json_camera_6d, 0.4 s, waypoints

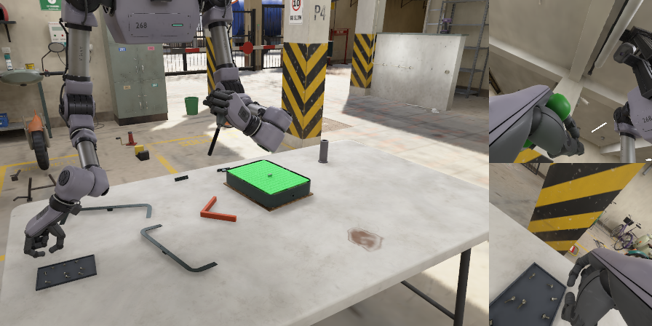R -548 254 989, 1 93 36, -89 18 -43, 1, tips 16 35 109, 22 58 109, 5 44 74, -11 40 66, -27 37 60. L -108 -190 1022, -94 -28 20, 4 49 87, 4, tips 14 -21 127, 20 -36 117, 5 -44 78, -11 -39 75, -27 -36 72. Base. Camera 641, -1 -93 -37
{"right": {"position": [-0.548, 0.254, 0.989], "rotation": [0.462, 0.318, -0.828, -0.887, 0.177, -0.426], "gripper": 0.001, "thumb": [0.016, 0.035, 0.109], "index": [0.022, 0.058, 0.109], "middle": [0.005, 0.044, 0.074], "ring": [-0.011, 0.040, 0.066], "little": [-0.027, 0.037, 0.060]}, "left": {"position": [-0.108, -0.190, 1.022], "rotation": [0.335, -0.830, 0.446, 0.039, 0.485, 0.873], "gripper": 0.004, "thumb": [0.014, -0.021, 0.127], "index": [0.020, -0.036, 0.117], "middle": [0.005, -0.044, 0.078], "ring": [-0.011, -0.039, 0.075], "little": [-0.027, -0.036, 0.072]}, "base": [0.000, 0.000, 0.000]}

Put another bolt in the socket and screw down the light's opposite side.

{"right": {"position": [-0.544, 0.282, 0.999], "rotation": [0.462, 0.317, -0.828, -0.887, 0.179, -0.426], "gripper": 0.001, "thumb": [0.016, 0.035, 0.108], "index": [0.022, 0.058, 0.109], "middle": [0.005, 0.044, 0.073], "ring": [-0.011, 0.040, 0.066], "little": [-0.027, 0.037, 0.060]}, "left": {"position": [-0.108, -0.191, 1.022], "rotation": [0.332, -0.830, 0.449, 0.043, 0.489, 0.871], "gripper": 0.000, "thumb": [0.014, -0.026, 0.127], "index": [0.020, -0.035, 0.117], "middle": [0.005, -0.044, 0.074], "ring": [-0.011, -0.040, 0.066], "little": [-0.028, -0.038, 0.059]}, "base": [0.000, 0.000, 0.000]}
